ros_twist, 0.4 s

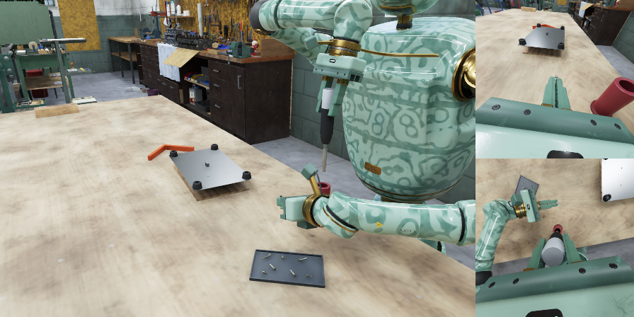R 394 45 1047, 26 0 -97, 0 -100 0, 31. L 504 34 830, -1 -95 -32, -99 7 -15, 2. Base. Camera 958 655 1251, -44 -82 -37, -88 48 -2

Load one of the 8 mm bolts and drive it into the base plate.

right_twist: {linear: {x: 0.000, y: 0.000, z: 0.000}, angular: {x: 0.00, y: 0.00, z: 0.00}}
right_gripper: {position: 0.000}
left_twist: {linear: {x: -0.012, y: -0.039, z: 0.004}, angular: {x: -0.22, y: 0.32, z: 0.12}}
left_gripper: {position: 0.003}
cmd_vel: {linear: {x: 0.000, y: 0.000}, angular: {z: 0.000}}
